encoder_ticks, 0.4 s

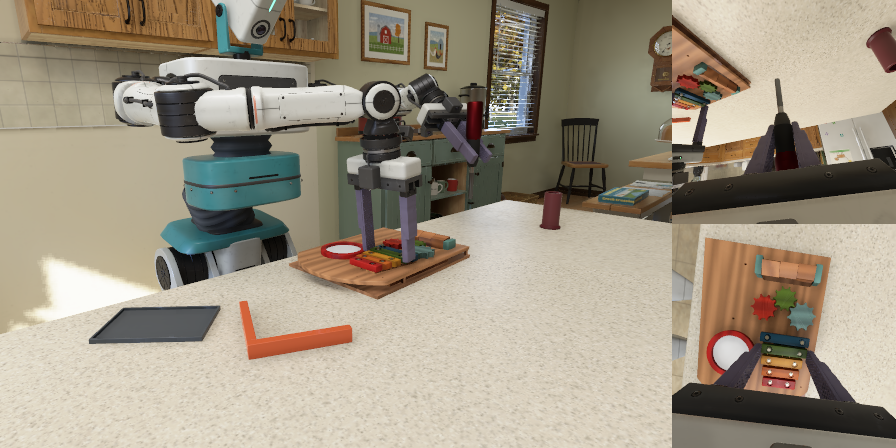R joints 85 8 -84 68 -93 87 -33, 528 11 48, -1 11 -99, 100 4 0, 82. L joints 86 88 -81 129 -115 46 -144, 521 310 192, 78 -23 -59, 28 96 0, 29. Torso joints 257. Base. Camera 1026 -543 283, -73 63 -25, 66 75 -2
3010,2141,1090,2818,989,3040,1668,82,3024,3047,1128,3515,736,2573,409,29,257,0,0,2048

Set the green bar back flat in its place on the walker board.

3009,2142,1089,2818,988,3038,1668,77,3025,3047,1129,3516,737,2575,409,0,257,0,0,2048
